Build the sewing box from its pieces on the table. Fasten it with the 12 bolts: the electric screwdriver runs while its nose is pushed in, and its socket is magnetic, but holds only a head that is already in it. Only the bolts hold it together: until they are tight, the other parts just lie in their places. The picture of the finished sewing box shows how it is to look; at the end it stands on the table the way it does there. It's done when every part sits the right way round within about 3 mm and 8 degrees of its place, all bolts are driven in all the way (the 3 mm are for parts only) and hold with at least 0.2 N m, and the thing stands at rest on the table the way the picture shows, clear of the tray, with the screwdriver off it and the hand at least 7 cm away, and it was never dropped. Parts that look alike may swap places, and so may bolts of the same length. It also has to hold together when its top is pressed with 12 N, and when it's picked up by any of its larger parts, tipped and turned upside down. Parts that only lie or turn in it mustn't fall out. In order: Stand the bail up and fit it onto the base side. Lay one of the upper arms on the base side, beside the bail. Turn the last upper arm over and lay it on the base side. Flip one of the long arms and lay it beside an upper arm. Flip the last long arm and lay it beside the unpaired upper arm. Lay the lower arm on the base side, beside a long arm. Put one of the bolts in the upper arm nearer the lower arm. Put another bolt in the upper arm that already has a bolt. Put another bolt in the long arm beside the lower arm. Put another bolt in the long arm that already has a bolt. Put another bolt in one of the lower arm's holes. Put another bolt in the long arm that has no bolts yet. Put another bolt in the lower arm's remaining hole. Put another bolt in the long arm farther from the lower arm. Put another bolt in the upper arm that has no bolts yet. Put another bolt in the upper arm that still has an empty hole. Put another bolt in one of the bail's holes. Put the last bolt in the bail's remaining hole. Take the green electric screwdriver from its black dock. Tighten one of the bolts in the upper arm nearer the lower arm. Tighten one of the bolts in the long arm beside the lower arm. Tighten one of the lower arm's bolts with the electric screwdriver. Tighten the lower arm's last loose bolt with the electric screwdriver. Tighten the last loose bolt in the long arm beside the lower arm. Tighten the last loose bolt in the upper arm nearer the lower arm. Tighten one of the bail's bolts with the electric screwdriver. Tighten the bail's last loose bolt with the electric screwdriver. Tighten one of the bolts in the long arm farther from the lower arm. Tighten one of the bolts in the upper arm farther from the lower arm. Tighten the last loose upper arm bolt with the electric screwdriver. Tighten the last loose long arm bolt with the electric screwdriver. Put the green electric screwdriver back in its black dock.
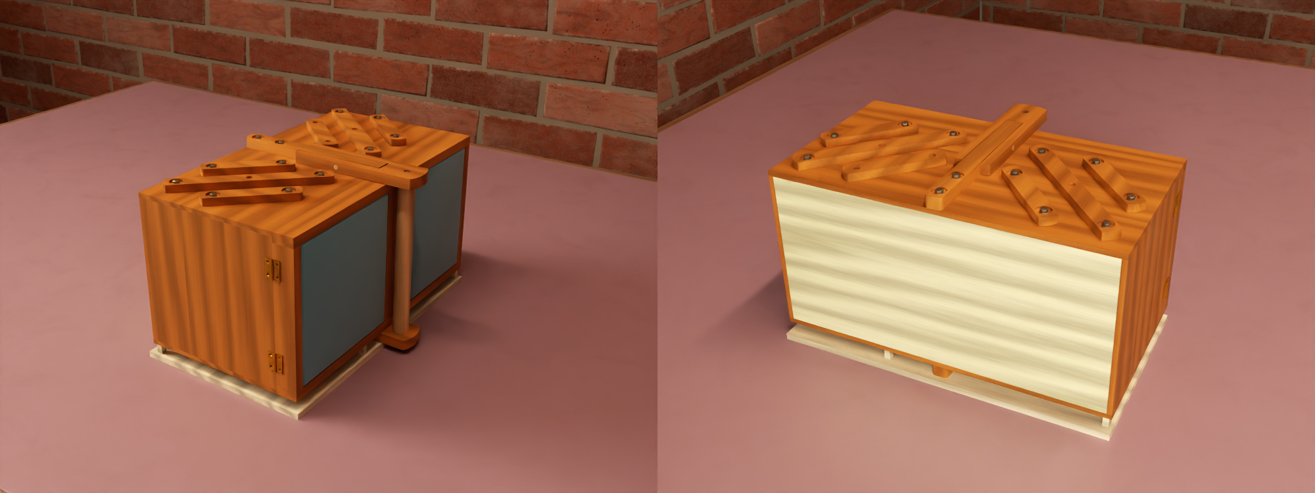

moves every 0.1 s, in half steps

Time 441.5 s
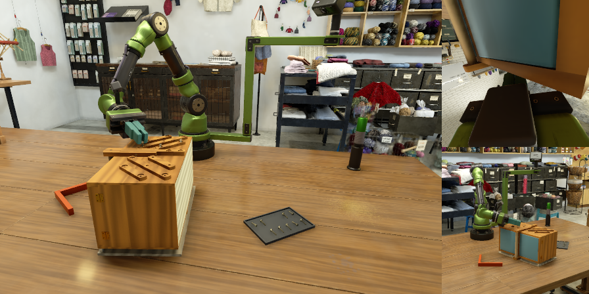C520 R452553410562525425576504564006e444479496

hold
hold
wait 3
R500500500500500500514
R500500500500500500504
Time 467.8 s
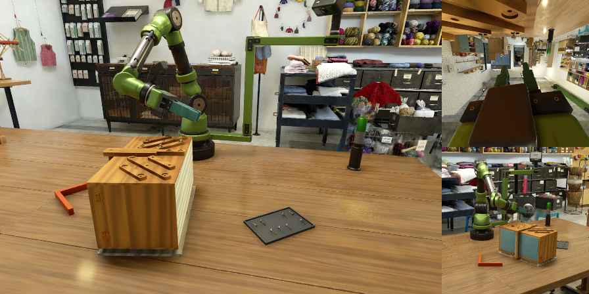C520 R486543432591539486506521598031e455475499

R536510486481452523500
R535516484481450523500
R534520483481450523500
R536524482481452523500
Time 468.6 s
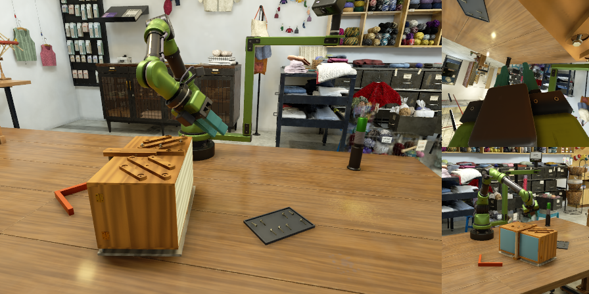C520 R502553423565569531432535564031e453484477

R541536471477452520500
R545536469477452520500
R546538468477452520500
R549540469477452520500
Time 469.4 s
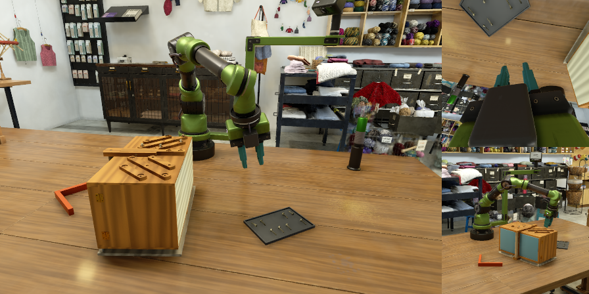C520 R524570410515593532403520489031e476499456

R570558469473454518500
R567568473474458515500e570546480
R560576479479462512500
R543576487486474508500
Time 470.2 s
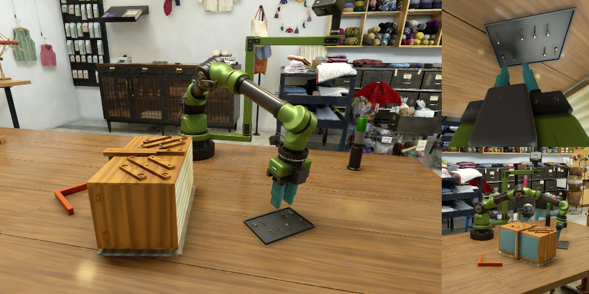C520 R541594403493599513413500451031e495514450

hold
hold
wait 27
R500502500498500501480
R500504500
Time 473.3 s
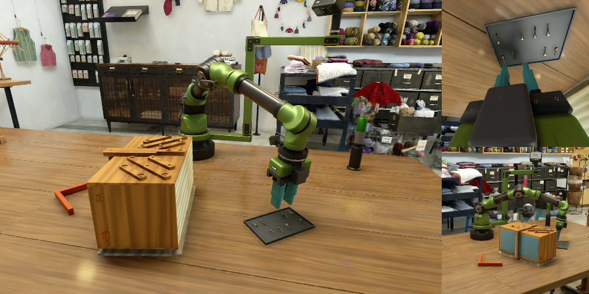C520 R541594403493599513413500451031e495514450

R500508500
R500512500
R500516500
R503520501
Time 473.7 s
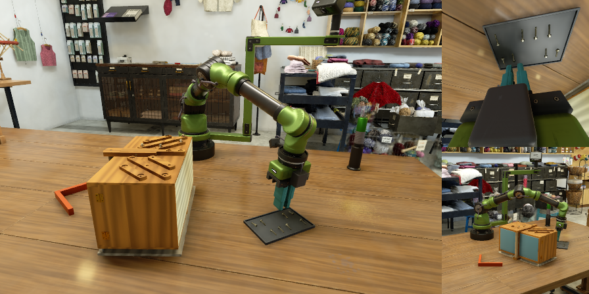C520 R541596403493599512413500451011e495515450

R503522501
R500518500
R500512500
R500508500
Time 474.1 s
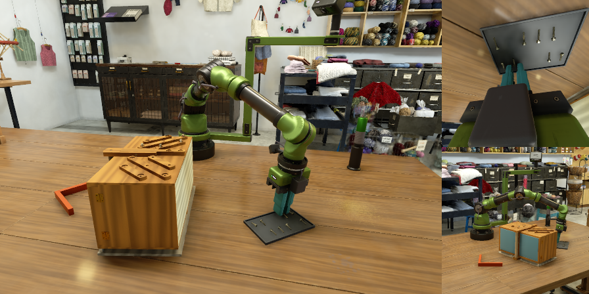C520 R541600403493599512413500451011e495517449

R500506500
hold
hold
R500502500500500500489
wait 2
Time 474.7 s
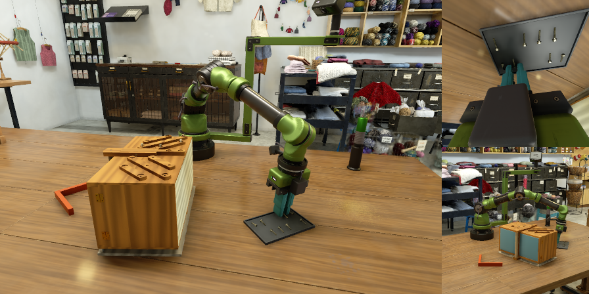C520 R541601403493599512413500451011e495517449

hold
hold
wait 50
R497490499501498502500
R493464500
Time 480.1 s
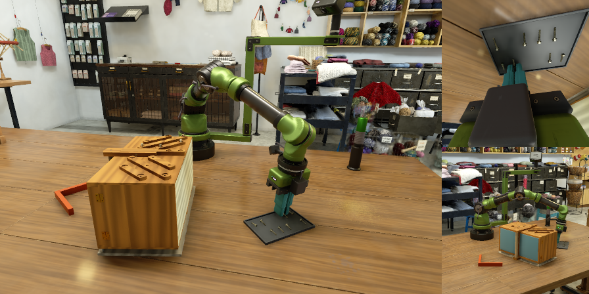C520 R541600403493599513413500451006e495517449

R486434504500494504500
R469416506503488512500
R450412510507482519500
R433418516508476526500
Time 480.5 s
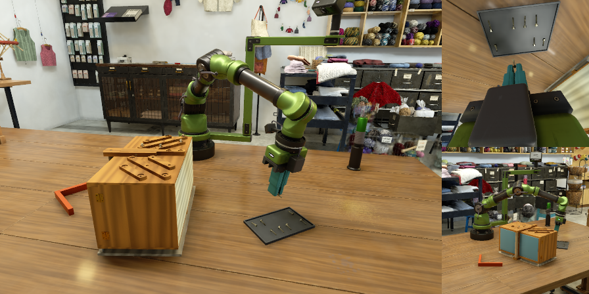C520 R535584404484598514418494444006e495508453

R420424521510472529500e492458526
R412430523512470532500
R406436522516472535500
R406440525519472537500
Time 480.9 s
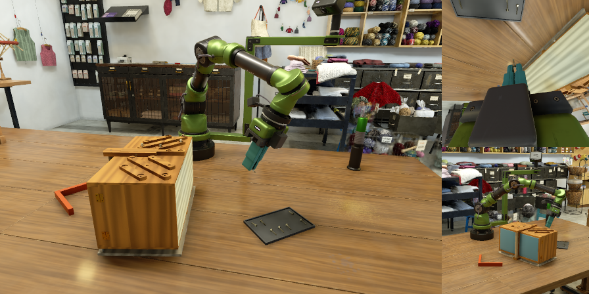C520 R517569409460590515434483427006e493499459

R404442526520474539500
R401444529522476538500
R401446532524480537500
R401446537527482538500
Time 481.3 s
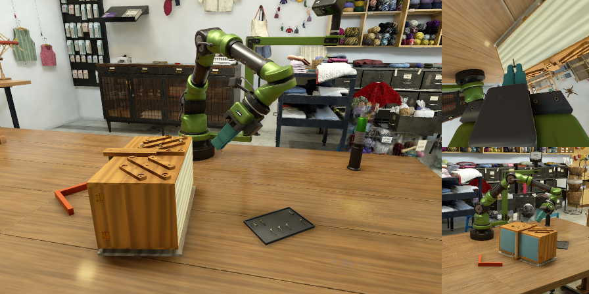C520 R496557415434573518453480414006e492492466

R403446540529484539500
R406450545532488539500
R409458550534494538500
R415470554532498535500e492486518
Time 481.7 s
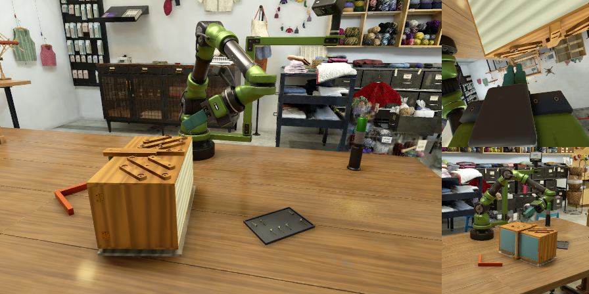C520 R476546425416547525466489407006e492487473

R424486553529500530500
R438506545525502523500
R456518535519502517500
R470526520510502510500
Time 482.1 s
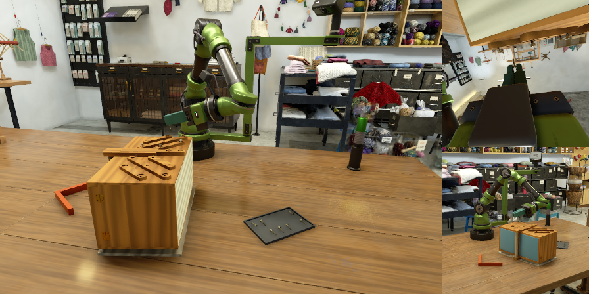C520 R462547434409527532466500406006e490486474

R484524509
R495514503
hold
R500500500
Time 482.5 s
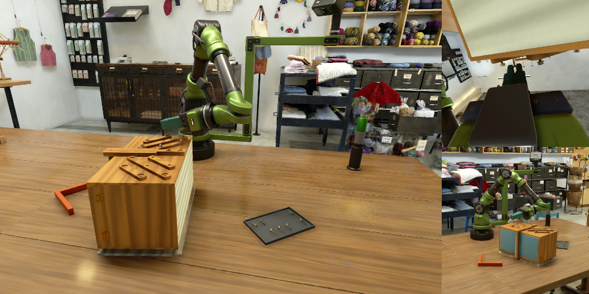C520 R460550435409525533466501406006e490487472

hold
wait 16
R500506500
R502512499
R503512501
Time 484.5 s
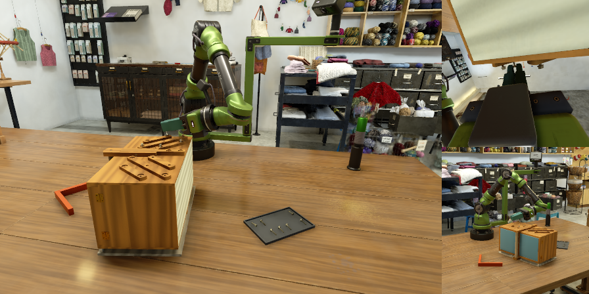C520 R461551435409525533466501406006e490487472

R503510501
R500508500
hold
R497502499
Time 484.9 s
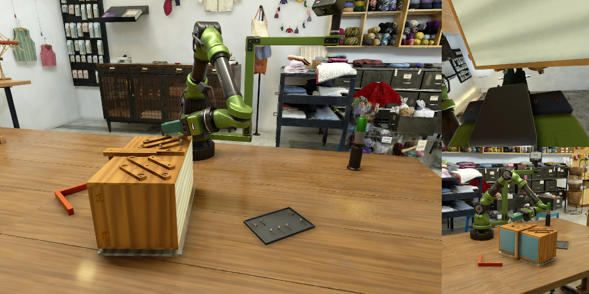C520 R461553435409525533466501406006e490488471

R496502500
hold
R498502501
R500502500
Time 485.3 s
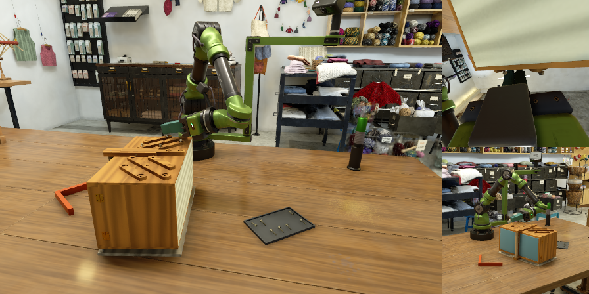C520 R461553435409525533466501406006e490488471

R500502500
hold
hold
hold
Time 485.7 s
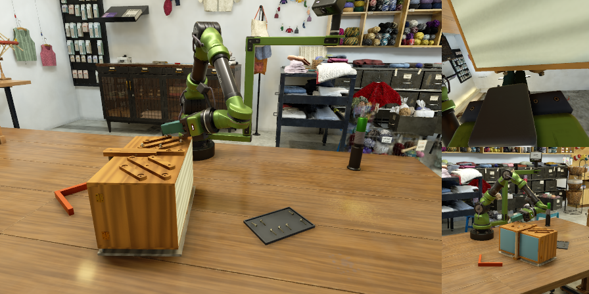C520 R461553435409525533466501406006e490488471

hold
hold
hold
hold
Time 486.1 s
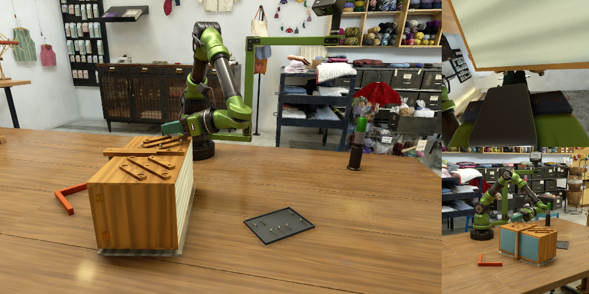C520 R461553435409525533466501406006e490488471

hold
hold
hold
hold
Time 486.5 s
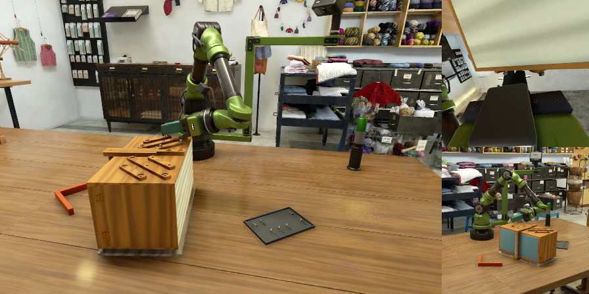C520 R461553435409525533466501406006e490488471

hold
hold
hold
hold
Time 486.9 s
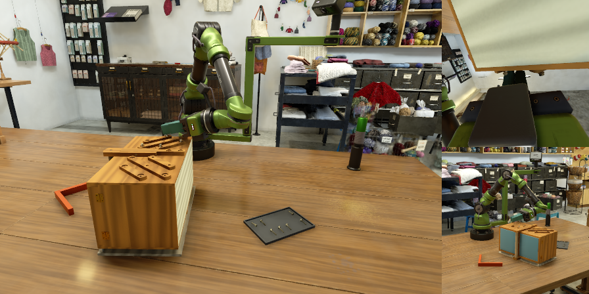C520 R461553435409525533466501406006e490488471

hold
hold
hold
hold
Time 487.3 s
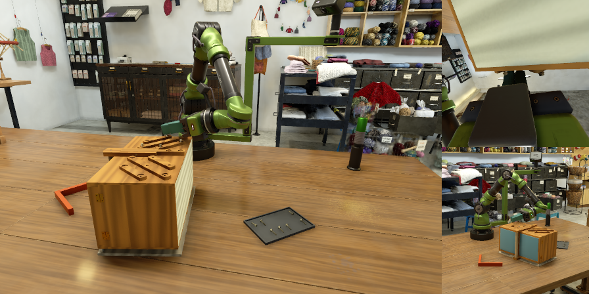C520 R461553435409525533466501406006e490488471

hold
hold
hold
hold
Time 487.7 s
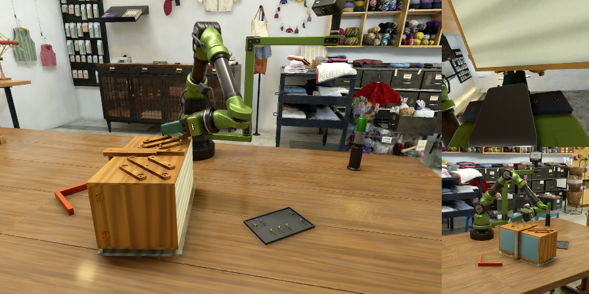C520 R461553435409525533466501406006e490488471

hold
hold
hold
hold
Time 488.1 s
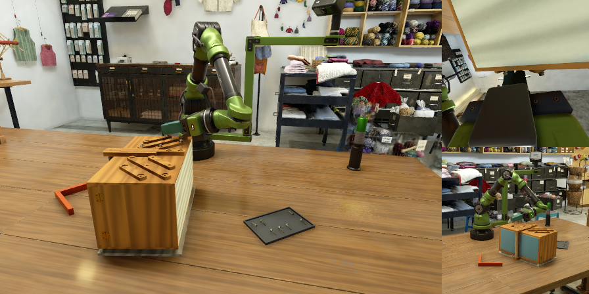C520 R461553435409525533466501406006e490488471

hold
hold
hold
hold
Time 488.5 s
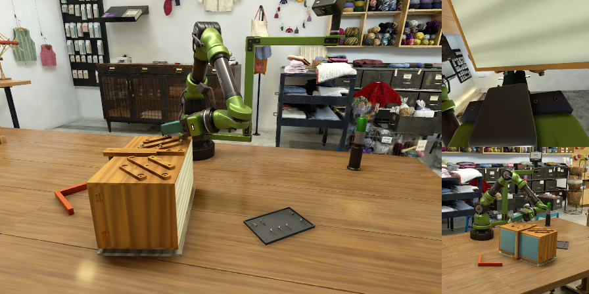C520 R461553435409525533466501406006e490488471

hold
hold
hold
hold
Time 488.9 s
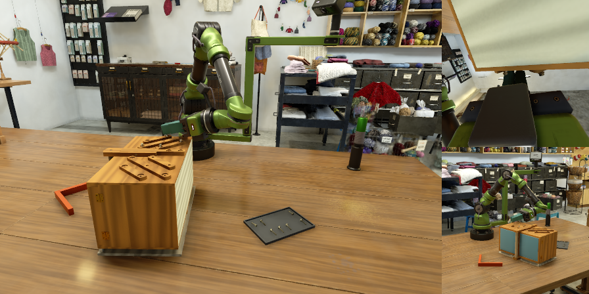C520 R461553435409525533466501406006e490488471

hold
hold
hold
hold
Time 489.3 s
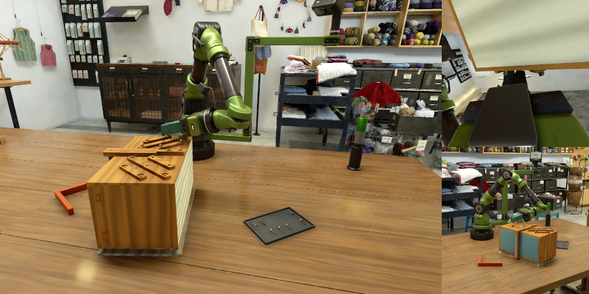C520 R461553435409525533466501406006e490488471

hold
hold
hold
hold
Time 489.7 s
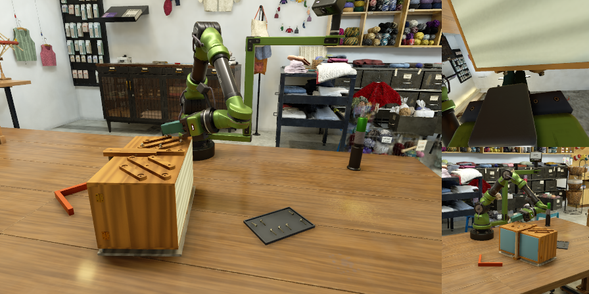C520 R461553435409525533466501406006e490488471

hold
hold
hold
hold
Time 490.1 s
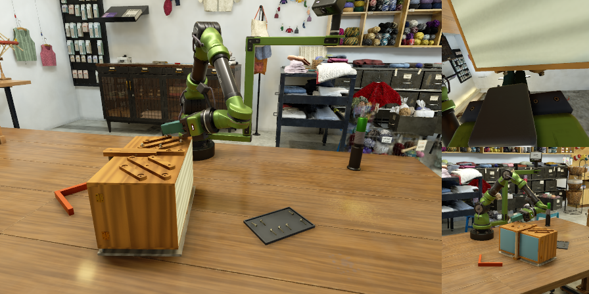C520 R461553435409525533466501406006e490488471

hold
hold
hold
hold
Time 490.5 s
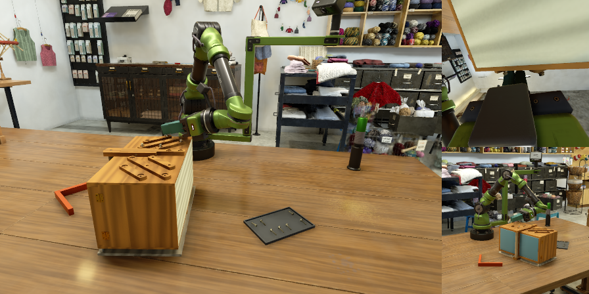C520 R461553435409525533466501406006e490488471

hold
hold
R500500500500500500514
R500500500500500500504
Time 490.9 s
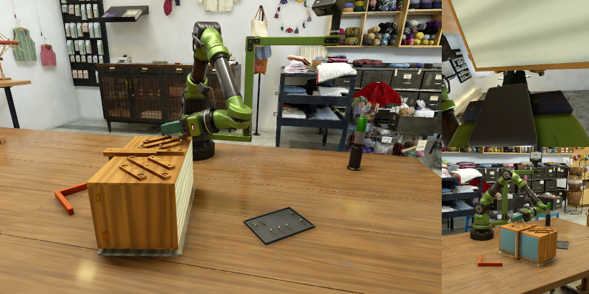C520 R461553435409525533466501406006e490488471

hold
R500492500
R505480497500500500514
R523468491499504494500
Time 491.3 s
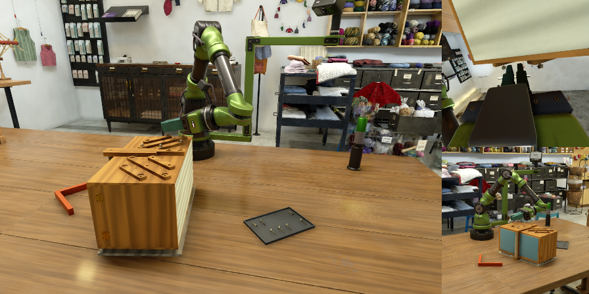C520 R462550435409526534466501406010e490487472

R545464481494510485500
R570476466486518471500
R587494454482526462500
R594512448479528459500
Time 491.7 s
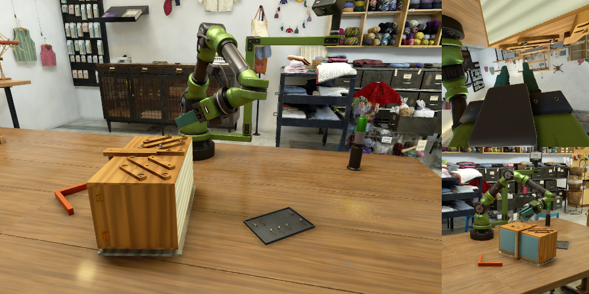C520 R477546427424549542452501412031e493489471

R595524445476528458500e503538457
R595534445472528460500
R594542443471528461500
R593550441470528464500
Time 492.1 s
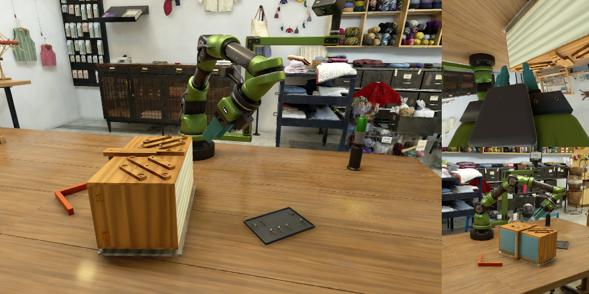C520 R498554415451576542435500424031e494497462

R589556442469528467500
R584566445469528470500
R577572446467526471500
R569580448466524473500
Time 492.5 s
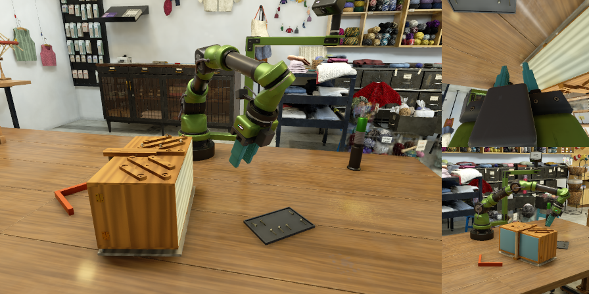C520 R513565405473591532423500436031e493505455

R563588454468524477500
R553596460472522479500
R539598468476518482500
R524586481484510488500e484520484
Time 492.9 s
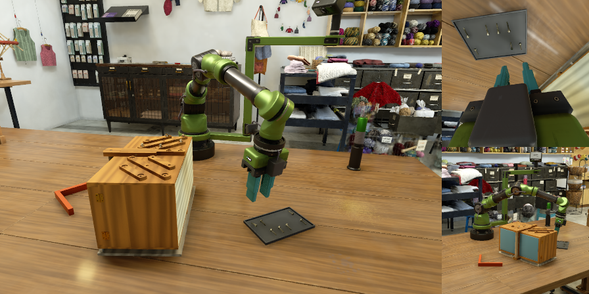C520 R524585396491598516415500448031e491509451

R512568493
R503538498
R502514499
hold
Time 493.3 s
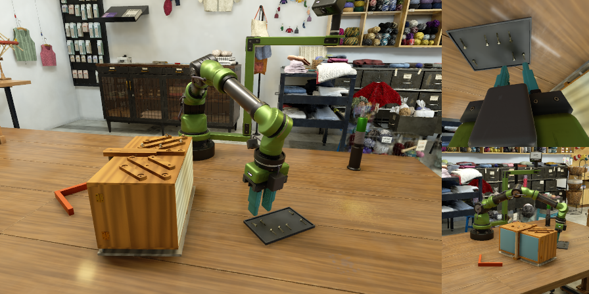C520 R526594395493599513414500449031e490513449

R500500500
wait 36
R500500500500500500480
R500502500
R500506500
R501510502
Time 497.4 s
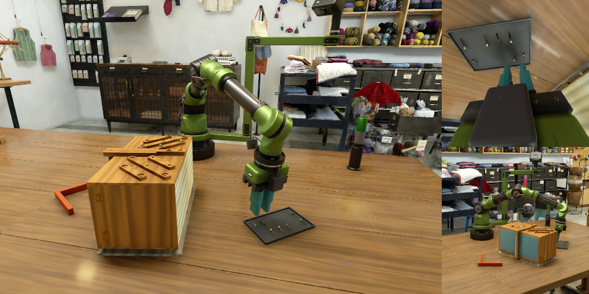C520 R526594395493599513414500449013e490513449

R501514502
R501518502
R501520502
R501520502
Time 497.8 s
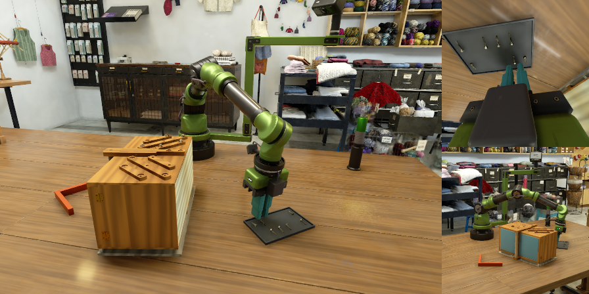C520 R526597395493599513414500449011e490514448

R500516500
R500512500
R500508500
R500506500
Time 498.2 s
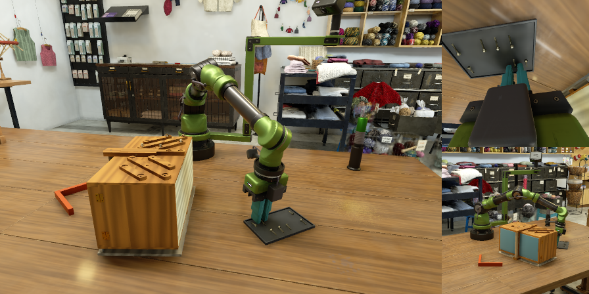C520 R526601395493599513414500449011e490516448

R500502500500500500489
hold
hold
hold
hold
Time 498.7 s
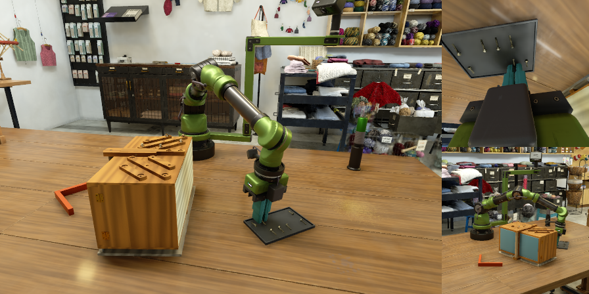C520 R526601395493599513414501449006e490516448

hold
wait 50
R496478498
R495450496
R488422491497492506500
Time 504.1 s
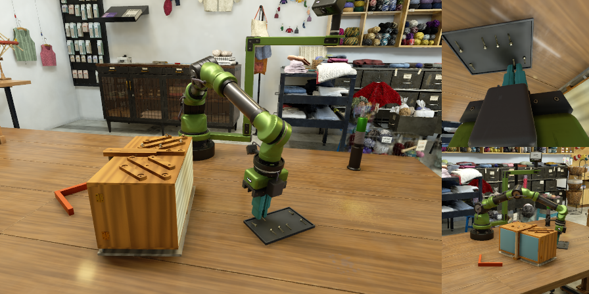C520 R526596395493599513414500449006e490513449

R480406489494482513500
R468404484493472520500
R456408477493464527500
R450416474496458533500
